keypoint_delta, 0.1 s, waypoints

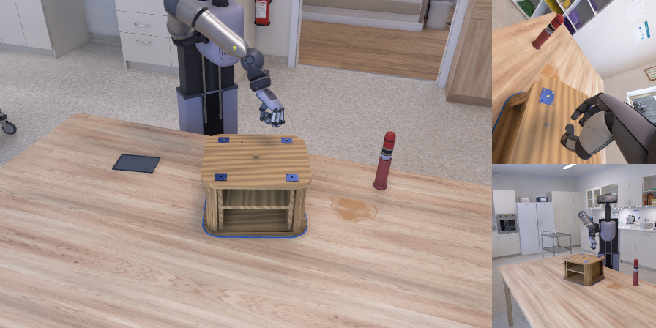R 77 666 1193, -16 98 -9, 78 7 -63, 3, tips 14 28 90, 15 51 92, 5 37 62, -9 34 56. Base. Camera 912, 0 56 83, 100 -1 0

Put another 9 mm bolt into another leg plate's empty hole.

R500501500503499496496499502t500500500i499500500m500500500r500500500 B497519454
